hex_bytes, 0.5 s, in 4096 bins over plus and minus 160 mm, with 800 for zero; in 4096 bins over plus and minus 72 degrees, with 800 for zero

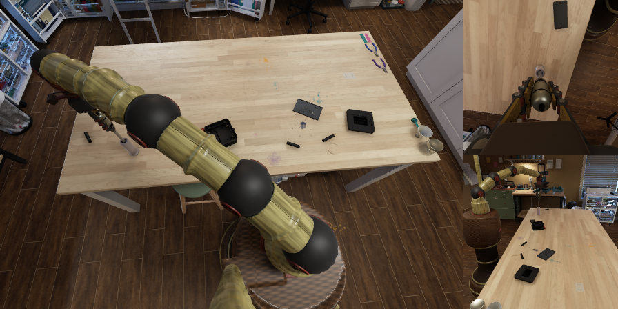R -492 699 457, 2 100 -2, 33 -2 -94, 32. Base. Camera 964, 1 91 42, 100 -1 0

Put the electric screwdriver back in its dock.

7FF7FB885800800800FFF800800800
